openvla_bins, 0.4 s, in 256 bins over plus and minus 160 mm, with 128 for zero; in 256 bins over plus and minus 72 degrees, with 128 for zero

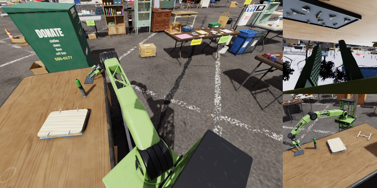R -600 -201 1229, -76 65 6, 60 73 -31, 36. Base. Camera 790, 0 -71 -71

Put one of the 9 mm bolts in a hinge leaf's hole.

96 108 160 106 160 163 88 128 128 128
